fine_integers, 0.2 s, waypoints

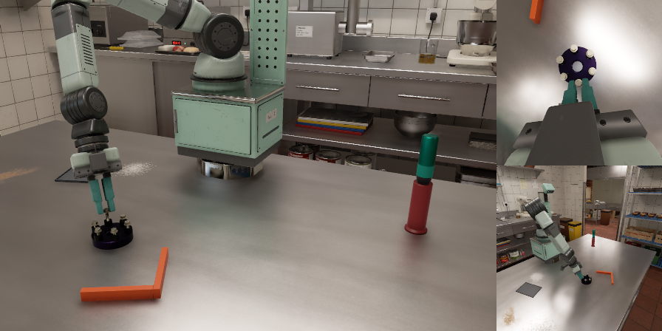R 449 -68 55, 25 35 -90, 81 -59 -1, 13. Camera 1084 568 480, -84 -40 -36, -42 91 0
44930,-6751,5474,-25712,-12960,-5699,1336

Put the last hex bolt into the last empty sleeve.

44936,-6758,4871,-25783,-13057,-5628,36
